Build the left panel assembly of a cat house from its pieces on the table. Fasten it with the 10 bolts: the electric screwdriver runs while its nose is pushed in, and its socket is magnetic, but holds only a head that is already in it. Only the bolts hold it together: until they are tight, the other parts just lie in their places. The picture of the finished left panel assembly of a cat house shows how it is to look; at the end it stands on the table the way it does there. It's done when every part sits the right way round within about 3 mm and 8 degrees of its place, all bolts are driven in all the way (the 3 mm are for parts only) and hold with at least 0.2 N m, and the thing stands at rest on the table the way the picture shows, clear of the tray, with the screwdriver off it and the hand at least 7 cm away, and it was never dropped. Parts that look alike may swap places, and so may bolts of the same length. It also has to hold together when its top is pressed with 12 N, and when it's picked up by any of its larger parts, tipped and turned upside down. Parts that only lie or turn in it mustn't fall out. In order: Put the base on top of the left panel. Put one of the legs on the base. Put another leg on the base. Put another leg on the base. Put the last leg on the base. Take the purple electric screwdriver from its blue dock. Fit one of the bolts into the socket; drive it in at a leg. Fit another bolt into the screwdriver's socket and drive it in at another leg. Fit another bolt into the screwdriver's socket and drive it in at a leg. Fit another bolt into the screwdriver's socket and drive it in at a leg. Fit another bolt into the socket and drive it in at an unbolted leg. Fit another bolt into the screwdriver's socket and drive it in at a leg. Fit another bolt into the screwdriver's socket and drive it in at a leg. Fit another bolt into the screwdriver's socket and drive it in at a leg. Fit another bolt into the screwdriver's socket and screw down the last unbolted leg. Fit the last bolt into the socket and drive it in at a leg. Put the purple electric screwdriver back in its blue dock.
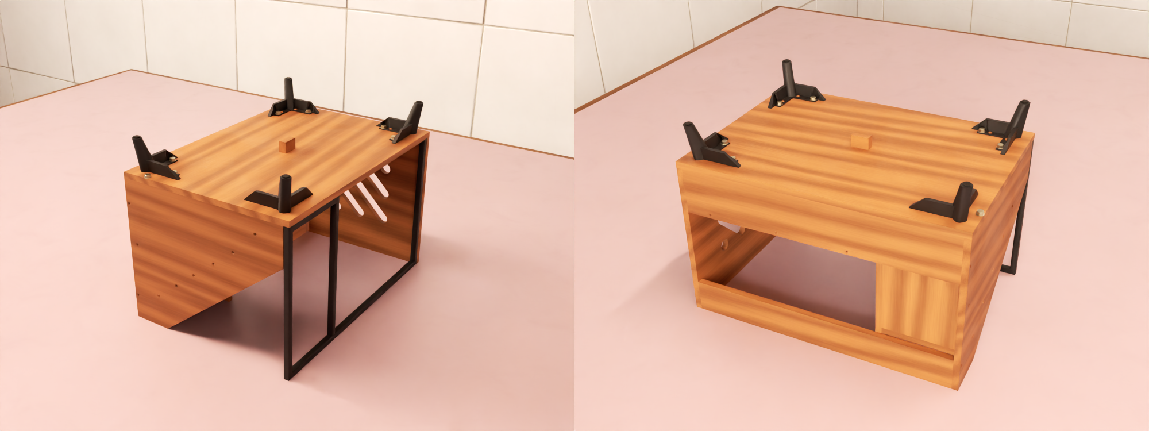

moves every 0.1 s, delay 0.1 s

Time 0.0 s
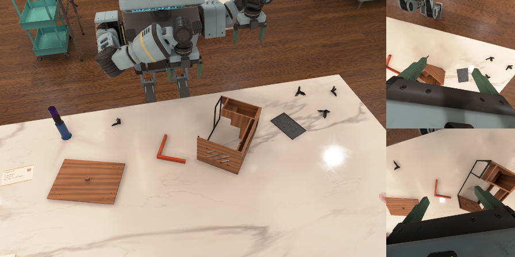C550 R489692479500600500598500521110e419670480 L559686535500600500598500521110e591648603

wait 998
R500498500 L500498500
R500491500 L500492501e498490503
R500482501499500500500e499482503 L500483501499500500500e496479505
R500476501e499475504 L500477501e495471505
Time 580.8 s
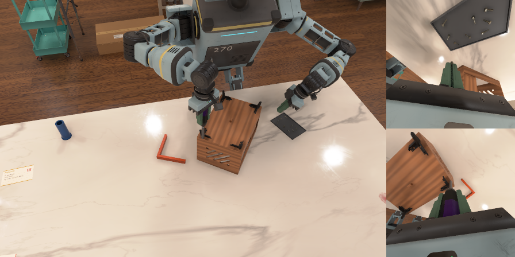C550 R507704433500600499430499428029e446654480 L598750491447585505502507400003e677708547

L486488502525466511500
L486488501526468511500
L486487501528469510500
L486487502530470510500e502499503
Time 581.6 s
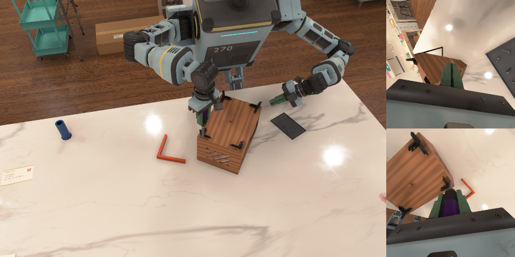C550 R507704433500600499430499428029e446654480 L586739492419559507556579475003e677710550

L487488501536478510500
L488487501537479510500e500500501
L489487502538481510500
L489487502538483509500
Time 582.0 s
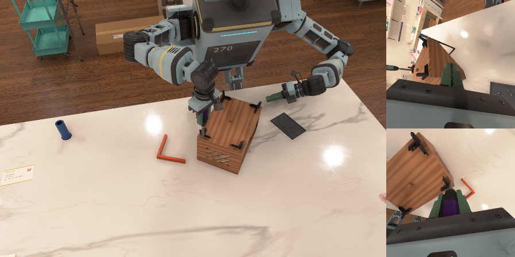C550 R507704433500600499430499428029e446654480 L581733493409542507541583537003e677710551

L488487502539485509500
L488486502540487510500
L488486501540488510500e499501498
L488486501540490509500
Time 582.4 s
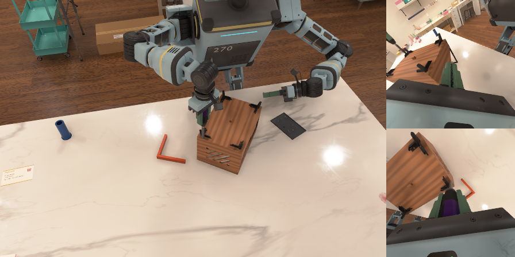C550 R507704433500600499430499428029e446654480 L577728494404526508521556580003e677712551

L490487501537493508500
L491490501532495508500
L494493500523496506500
L497496500515497504500
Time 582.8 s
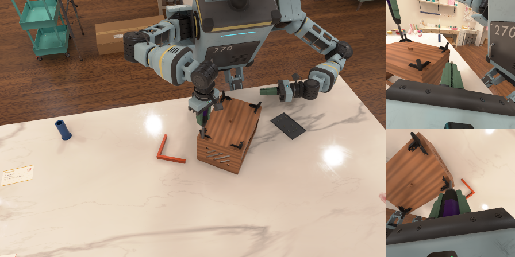C550 R507704433500600499430499428029e446654480 L572723494401510507508510599003e676712550

L499498500508499502500
hold
hold
hold
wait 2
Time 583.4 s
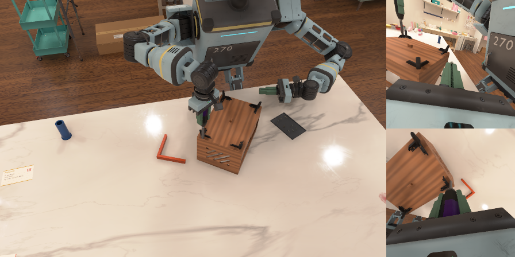C550 R507704433500600499430499428029e446654480 L572722494400507506506500600003e676713550

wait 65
R500494500
R500473499
R501463500
R504472503
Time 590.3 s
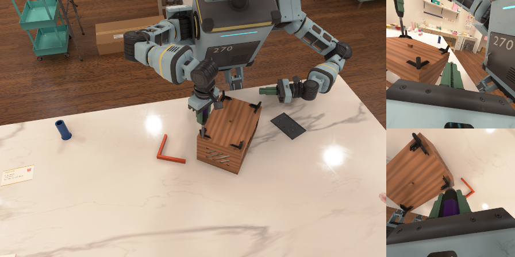C550 R507697432500600500430500429029e447651481 L572722494400507506506500600003e676713550

R508488508
R515494515
R524495522
R532496530e510490499
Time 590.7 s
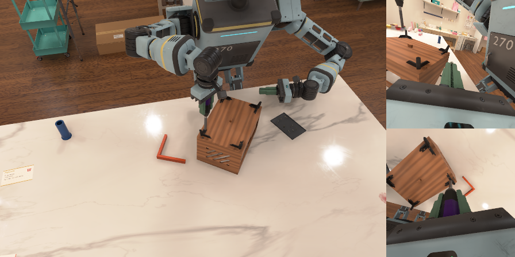C550 R511692437500600500430500429029e449648480 L572722494400507506506500600003e676713550

R537497535
R537497536
R537499535
R538497535
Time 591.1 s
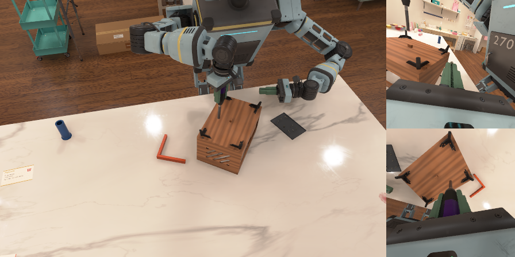C550 R525691450500600500430500428029e454645480 L572722494400507506506500600003e675713550

R539498536e527488498
R539498535
R538498533
R538496532
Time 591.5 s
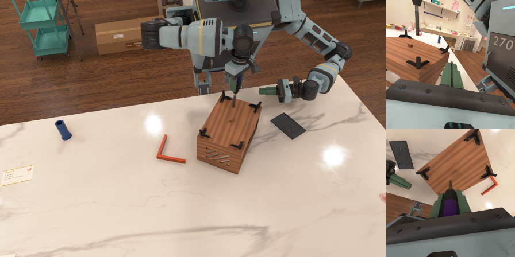C550 R544690467500600500430500428029e469640478 L572722494400507506506500600003e676713550

R537497533
R537497534
R537498535e537488506
R534499534
